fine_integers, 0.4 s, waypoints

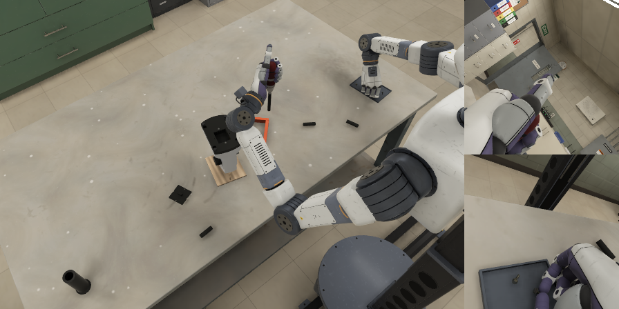R 512 -407 -4, -8 -7 -99, -79 62 2, 0, tips 18 40 104, 19 54 105, 7 44 68, -10 40 60, -21 39 54. L 533 84 423, -35 -92 18, -93 32 -16, 0, tips 68 -94 79, 22 -39 77, 5 -36 73, -11 -33 68, -29 -43 73. Base. Camera -72 686 1165, 49 -30 -81, -59 -80 -6
51243,-40715,-392,13293,-27353,433,0,1784,3971,10385,1944,5384,10545,662,4351,6783,-954,3995,6012,-2056,3892,5433,53311,8378,42347,7459,-12846,11313,0,6762,-9420,7881,2159,-3901,7685,504,-3639,7314,-1133,-3265,6801,-2865,-4338,7334,0,0,0

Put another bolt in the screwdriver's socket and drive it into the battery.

51278,-40742,-435,13206,-27380,432,0,1816,4101,10379,1947,5188,10543,666,4456,6343,-956,4050,5750,-2065,3992,5197,53339,8425,42355,7481,-12890,11299,0,6357,-9634,7973,2159,-3860,7248,509,-3798,6697,-1187,-3396,6351,-2874,-4377,7210,-3,71,2
